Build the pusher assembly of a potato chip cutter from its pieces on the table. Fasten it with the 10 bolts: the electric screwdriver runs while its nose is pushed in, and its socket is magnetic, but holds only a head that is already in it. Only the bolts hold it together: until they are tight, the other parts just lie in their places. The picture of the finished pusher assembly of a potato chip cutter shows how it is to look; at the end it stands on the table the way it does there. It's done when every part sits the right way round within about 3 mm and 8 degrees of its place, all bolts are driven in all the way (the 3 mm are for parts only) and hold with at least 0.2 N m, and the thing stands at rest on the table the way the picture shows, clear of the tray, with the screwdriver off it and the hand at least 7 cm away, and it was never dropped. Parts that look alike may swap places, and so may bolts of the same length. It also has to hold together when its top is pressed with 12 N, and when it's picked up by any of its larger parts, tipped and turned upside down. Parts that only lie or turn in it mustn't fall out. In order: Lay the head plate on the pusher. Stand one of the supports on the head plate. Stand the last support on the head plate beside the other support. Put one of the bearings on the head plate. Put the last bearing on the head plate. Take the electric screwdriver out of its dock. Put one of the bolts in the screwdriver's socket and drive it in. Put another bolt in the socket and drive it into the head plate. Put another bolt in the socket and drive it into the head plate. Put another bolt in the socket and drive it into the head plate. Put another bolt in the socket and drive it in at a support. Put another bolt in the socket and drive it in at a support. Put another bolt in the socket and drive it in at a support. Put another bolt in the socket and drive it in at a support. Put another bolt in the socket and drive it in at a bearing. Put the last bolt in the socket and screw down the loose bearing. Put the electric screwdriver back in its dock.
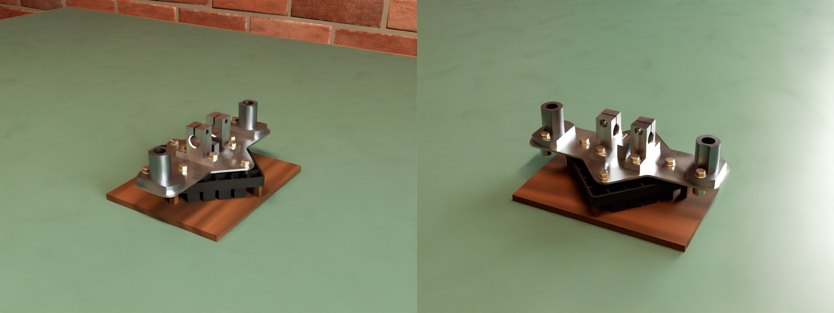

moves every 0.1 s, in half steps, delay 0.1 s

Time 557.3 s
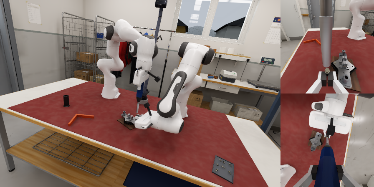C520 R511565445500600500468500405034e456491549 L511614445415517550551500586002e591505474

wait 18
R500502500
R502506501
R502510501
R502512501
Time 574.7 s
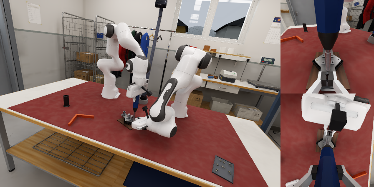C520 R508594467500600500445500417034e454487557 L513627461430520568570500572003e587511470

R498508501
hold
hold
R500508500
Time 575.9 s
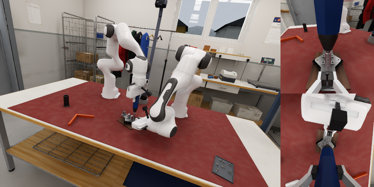C520 R508595467501600500445501417034e454487557 L513627461430520568570500572003e587511470

hold
R498510501
hold
R498510501
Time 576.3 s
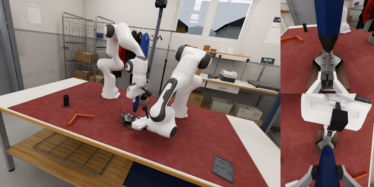C520 R508595467500600500445500417034e454487556 L513627461430520568570500572003e587511470

hold
hold
R498510501
hold
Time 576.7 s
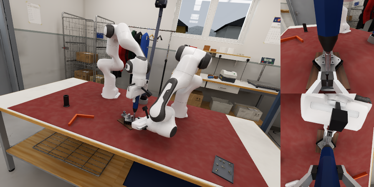C520 R508595467501600500445501417034e454487556 L513627461430520568570500572003e587511470

R501510502
R501510502
hold
hold
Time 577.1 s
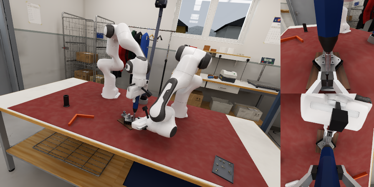C520 R508596467500600500445500417034e454487556 L513627461430520568570500572003e587511470

hold
hold
hold
hold
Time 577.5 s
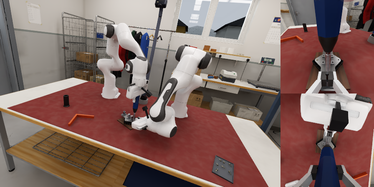C520 R508596467500600500445500417034e454487556 L513627461430520568570500572003e587511470

hold
hold
hold
hold
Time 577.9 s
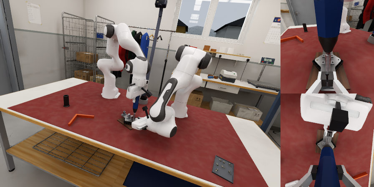C520 R508596467500600500445500417034e454487556 L513627461430520568570500572003e587511470

hold
hold
hold
hold
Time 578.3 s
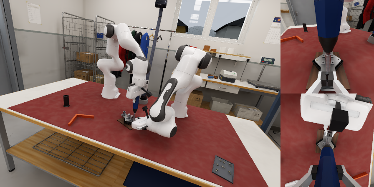C520 R508596467500600500445500417034e454487556 L513627461430520568570500572003e587511470

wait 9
R499504502
R499496502
R498482501
R500466500
R501440496
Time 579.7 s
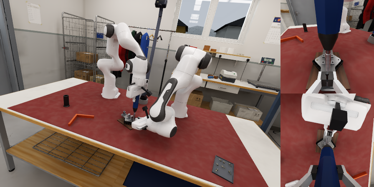C520 R508594467501600500445500417034e454487557 L513627461430520568570500572003e587511470

R503424489501496502500 L501502502
R503414476500492500500 L502498501
R506410463500488500500 L505490496
R508410443500482500500 L513476488
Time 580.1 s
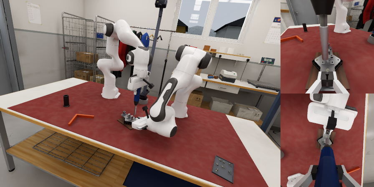C520 R508578463501600500448500415034e452485561 L513626461430520568570500572003e587511470

R509418433501476502500 L524468476
R509426431500476500500 L539466463497500497500
R511438438500480500500 L552470451493500492512
R510454455498486501500 L564480442485500484500
